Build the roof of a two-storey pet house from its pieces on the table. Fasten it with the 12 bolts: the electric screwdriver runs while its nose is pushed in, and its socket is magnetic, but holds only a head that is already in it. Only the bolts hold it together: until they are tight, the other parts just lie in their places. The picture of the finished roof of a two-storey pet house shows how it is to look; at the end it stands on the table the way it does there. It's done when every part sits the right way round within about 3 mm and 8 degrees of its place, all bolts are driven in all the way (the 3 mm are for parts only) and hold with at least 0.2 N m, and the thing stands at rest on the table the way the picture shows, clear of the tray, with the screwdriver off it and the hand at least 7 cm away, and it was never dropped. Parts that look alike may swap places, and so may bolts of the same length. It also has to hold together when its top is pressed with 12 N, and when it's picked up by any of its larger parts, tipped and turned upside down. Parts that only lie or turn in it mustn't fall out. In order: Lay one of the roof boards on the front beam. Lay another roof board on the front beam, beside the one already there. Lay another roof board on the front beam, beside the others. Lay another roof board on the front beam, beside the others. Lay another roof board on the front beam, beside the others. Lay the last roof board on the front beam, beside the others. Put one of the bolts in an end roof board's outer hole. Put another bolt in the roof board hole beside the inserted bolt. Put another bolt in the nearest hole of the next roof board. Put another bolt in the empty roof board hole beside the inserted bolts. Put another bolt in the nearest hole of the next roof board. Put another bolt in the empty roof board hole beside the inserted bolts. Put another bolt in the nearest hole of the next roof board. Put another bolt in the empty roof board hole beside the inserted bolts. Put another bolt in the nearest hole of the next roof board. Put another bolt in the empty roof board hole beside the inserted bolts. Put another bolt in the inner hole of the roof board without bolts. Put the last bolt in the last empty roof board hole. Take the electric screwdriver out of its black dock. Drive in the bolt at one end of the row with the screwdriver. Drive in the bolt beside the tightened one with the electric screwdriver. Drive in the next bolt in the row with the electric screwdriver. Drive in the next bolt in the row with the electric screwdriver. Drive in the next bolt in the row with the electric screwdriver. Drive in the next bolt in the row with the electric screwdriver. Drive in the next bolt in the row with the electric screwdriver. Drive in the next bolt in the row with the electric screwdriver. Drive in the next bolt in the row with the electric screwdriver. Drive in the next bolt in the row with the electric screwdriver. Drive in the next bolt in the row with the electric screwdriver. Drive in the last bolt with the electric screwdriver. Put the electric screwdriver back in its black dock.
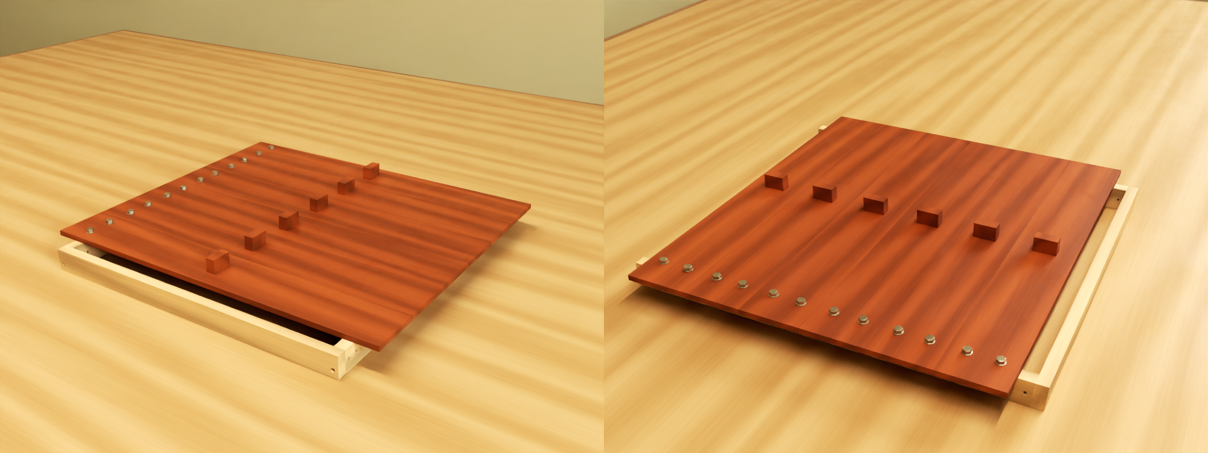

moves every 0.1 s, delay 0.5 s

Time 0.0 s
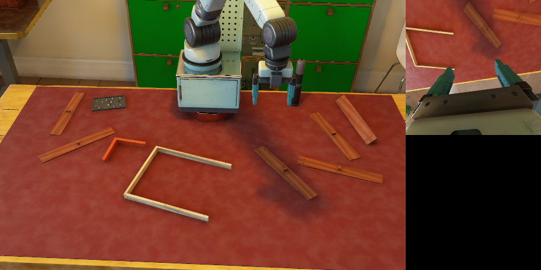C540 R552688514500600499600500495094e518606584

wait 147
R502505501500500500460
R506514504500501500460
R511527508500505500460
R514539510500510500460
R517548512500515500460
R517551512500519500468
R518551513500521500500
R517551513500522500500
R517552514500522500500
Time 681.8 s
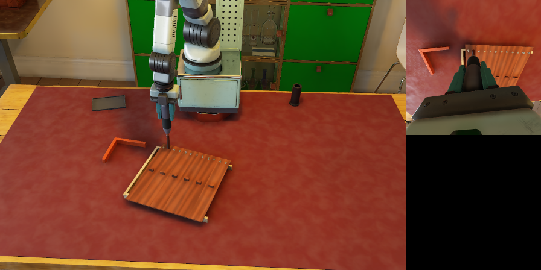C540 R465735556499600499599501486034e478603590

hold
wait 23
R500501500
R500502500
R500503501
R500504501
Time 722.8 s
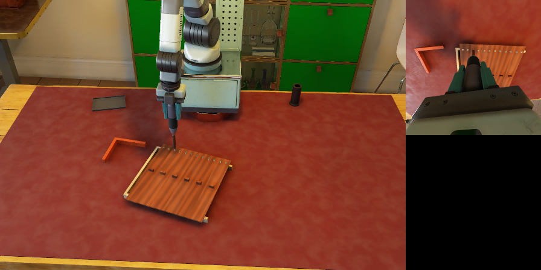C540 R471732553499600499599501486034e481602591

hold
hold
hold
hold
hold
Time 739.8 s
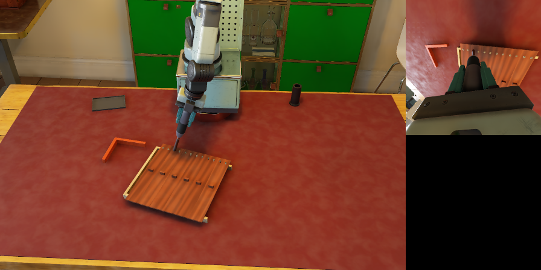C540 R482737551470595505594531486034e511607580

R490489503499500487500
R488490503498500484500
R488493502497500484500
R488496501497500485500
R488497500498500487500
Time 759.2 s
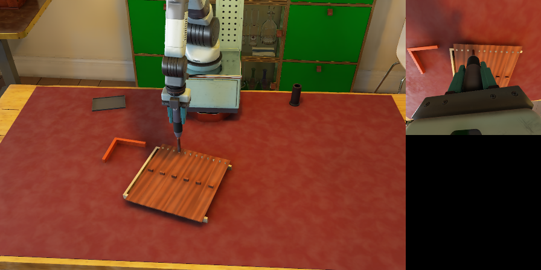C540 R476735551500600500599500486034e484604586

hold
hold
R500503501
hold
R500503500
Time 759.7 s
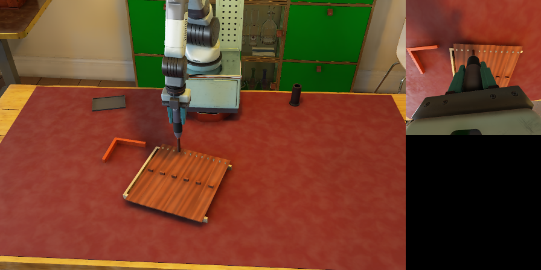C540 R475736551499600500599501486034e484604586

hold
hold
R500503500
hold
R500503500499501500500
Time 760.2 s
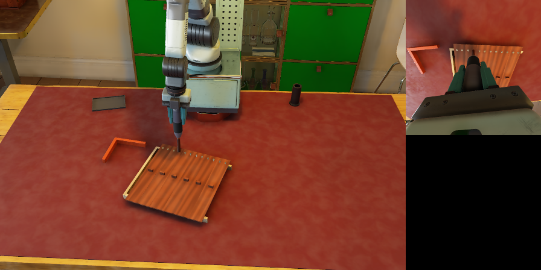C540 R476736551499600500599501487034e484604586

R500503501
R500504500
hold
hold
R500504501
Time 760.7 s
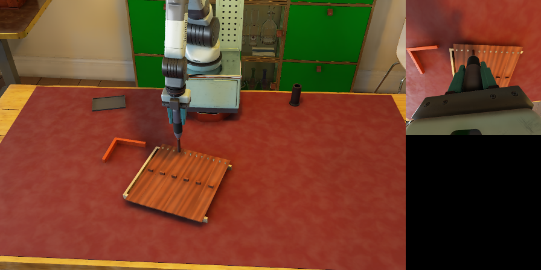C540 R475736551500600500599500487034e483604585

hold
hold
R499504500
hold
R500504500
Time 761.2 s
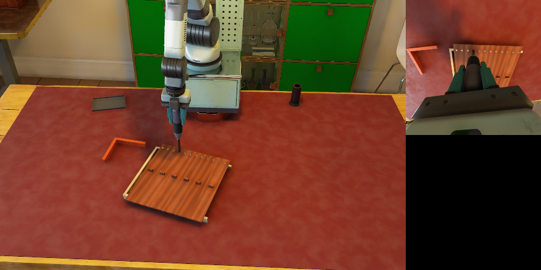C540 R475736551500600500599500486034e483604586

hold
hold
hold
hold
hold
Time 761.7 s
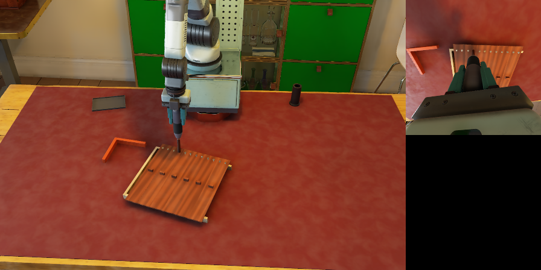C540 R475736551500600500599500486034e483604585

hold
hold
hold
R500504500
hold
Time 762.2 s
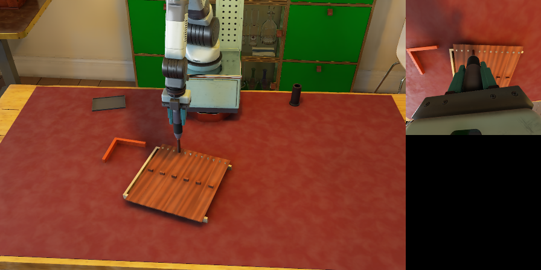C540 R476737551499600500599501486034e484604585

hold
hold
hold
hold
hold
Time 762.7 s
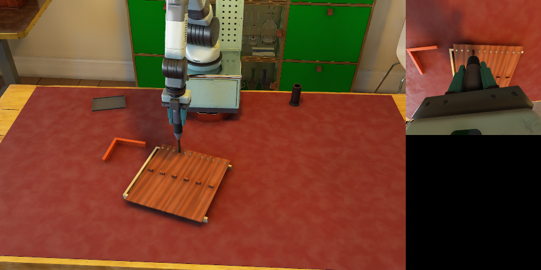C540 R476737551499600500599501486034e484604585

hold
hold
hold
hold
hold
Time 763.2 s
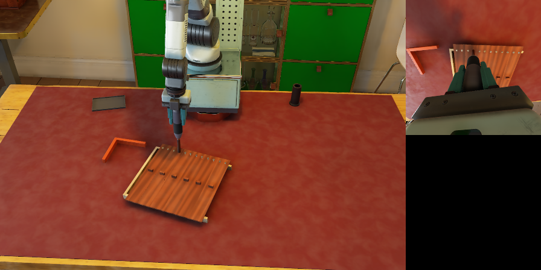C540 R476737551499600500599501486034e484604585

hold
hold
hold
hold
hold
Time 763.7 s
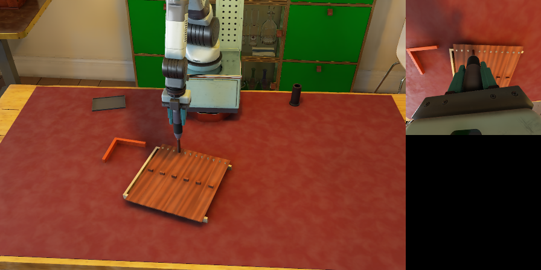C540 R476737551499600500599501486034e484604585

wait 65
R503501500500500503500
R507499499501500506500
R512499497501500510500
R516500496502500513500
R518502496502500515500
R519503496502500515500
R518504497501500513500
R517503497501500512500
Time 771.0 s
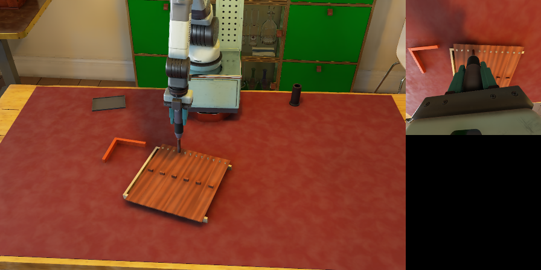C540 R477736550495600500599505486034e488604584

R513501497501500509500
R508500499500500505500
R502496500500500501500
R498493501500500497500
R494490501499500492500
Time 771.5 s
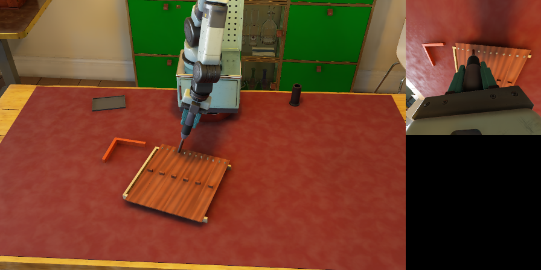C540 R485737549472596504595529487034e515608580

R491489501498500488500
R489490502498500485500
R489493501498500483500
R489496500498500484500
R489498499498500487500
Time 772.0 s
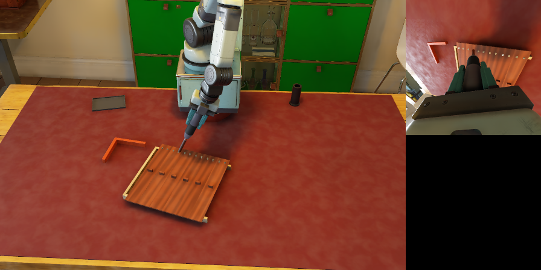C540 R489737548463593505592537487034e521609580

R491498499498500490500
R495498499498500494500
hold
R499499500
hold
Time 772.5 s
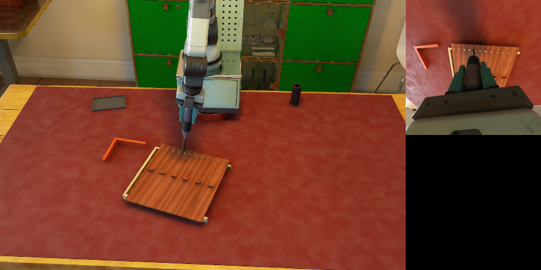C540 R484733549489599502598511486034e498603586

hold
hold
hold
hold
hold
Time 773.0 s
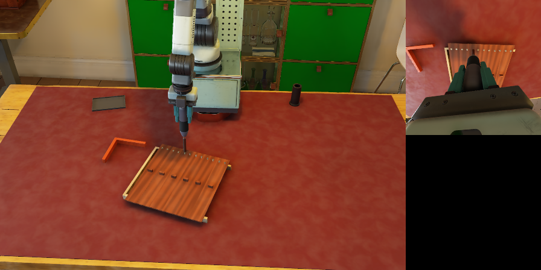C540 R481732548499600499599501486034e490602587

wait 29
R499501499
R498503499
R499504499
R500504500
R500504500
R500504500
R500504500
R500505500
R501504500500500499500
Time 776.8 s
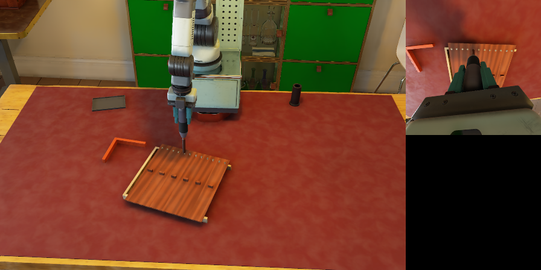C540 R481734548499600499599501486034e489603586

R501503500
hold
R500503501
hold
R500503501
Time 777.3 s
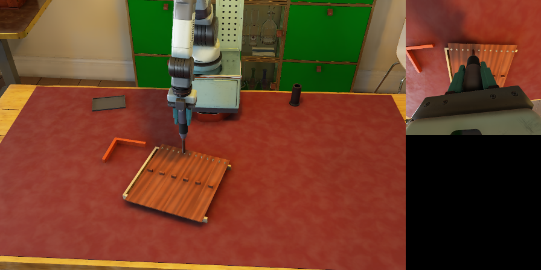C540 R480735548498600500599502486034e489604585

hold
R500503501
hold
R500503500
hold
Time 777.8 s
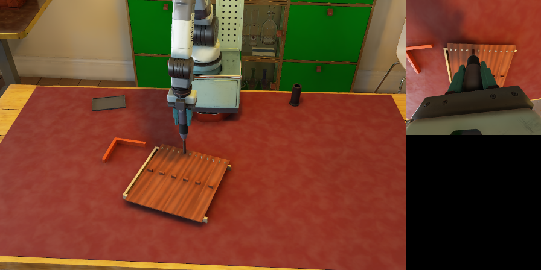C540 R481735548500600500599500486034e489604584

R500503501
hold
R500503501
hold
R500504501
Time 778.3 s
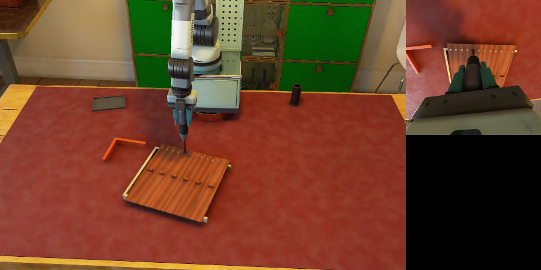C540 R481736548500600499599500486034e488604584

hold
R500503500
R500503500
R500504500
hold
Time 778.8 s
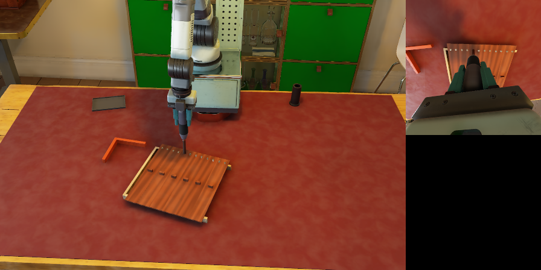C540 R481736548500600499599500486034e488604584

hold
R500504501
hold
hold
R500504501
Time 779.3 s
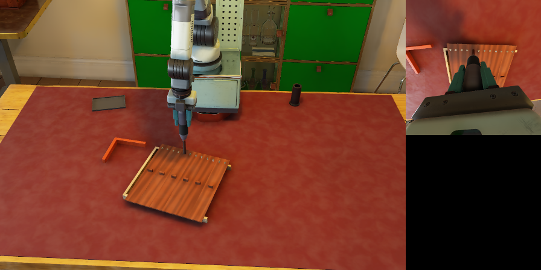C540 R481736548500600500599500486034e488604584

hold
R501504501
hold
hold
R500504501
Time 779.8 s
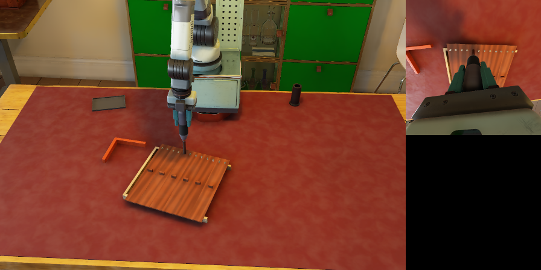C540 R481736548500600499599500486034e488604583

hold
hold
hold
hold
hold
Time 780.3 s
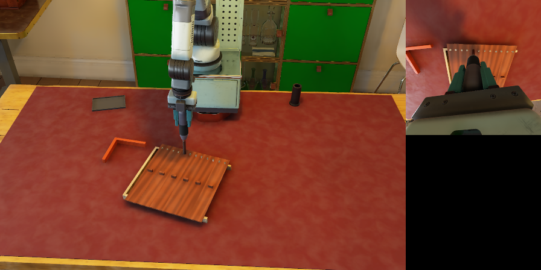C540 R481737548499600499599501486034e488605583

hold
hold
hold
hold
hold
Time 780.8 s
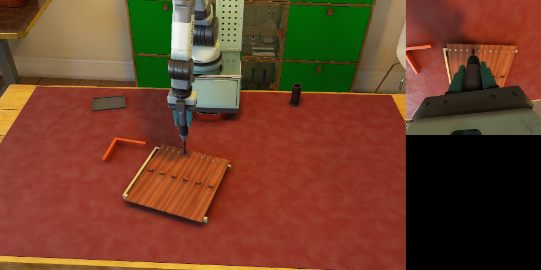C540 R481737548500600499599500486033e488605583

hold
hold
hold
hold
hold
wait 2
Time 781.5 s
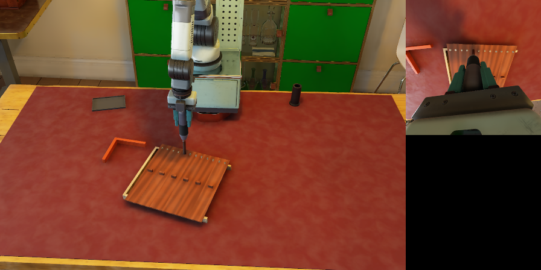C540 R481737548500600499599500486034e488605583

R502502500501500502500
R505499499501500505500
R510498498501500508500
R514499497502500512500
R517501496502500514500
R518503495502500515500
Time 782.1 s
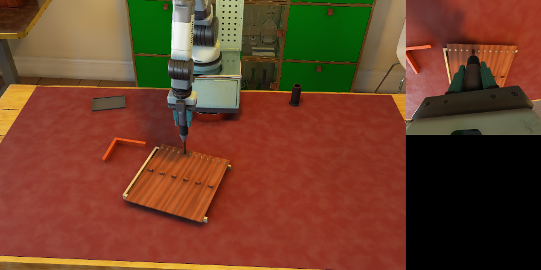C540 R481737548499600499599501486034e488605583

R519503495501500514500
R518503496501500513500
R515502497500500510500
R511501499500500508500
R505498500500500503500
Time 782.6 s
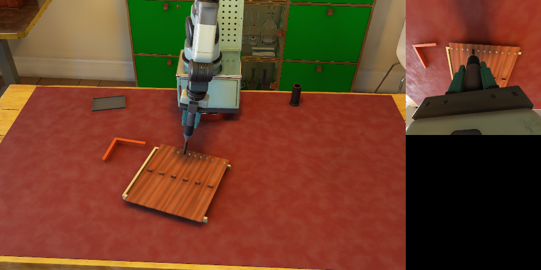C540 R488736547480598503597520486034e506606581

R500494501500499499500
R495491502500500494500
R491490502499500489500
R488490502498500485500
R487491502498500484500
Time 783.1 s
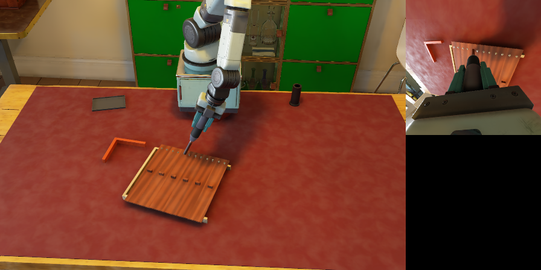C540 R495738545462592505591539487034e527612580

R487493501498500484500
R488496500498500485500
R490498500498500488500
R493499500498500492500
R496499500499500496500
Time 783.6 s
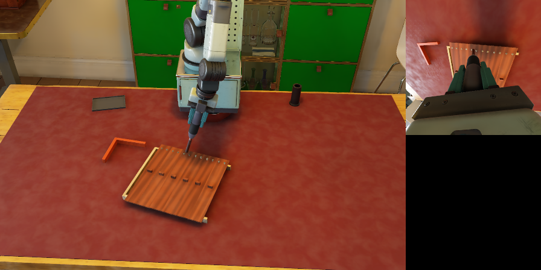C540 R492734546475597503596525487034e514606583

hold
hold
hold
hold
hold
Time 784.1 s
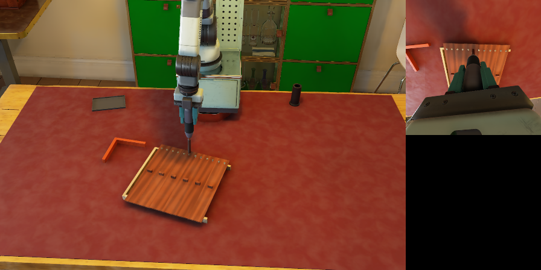C540 R486732546499600499599501486034e494603586

hold
hold
hold
hold
hold
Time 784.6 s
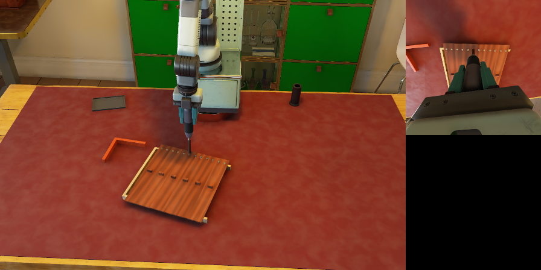C540 R486732546499600499599501486034e493603586

hold
hold
hold
hold
hold
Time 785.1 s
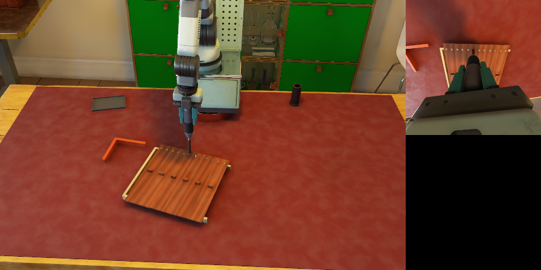C540 R486732546499600499599501486034e494603586

hold
hold
hold
hold
hold
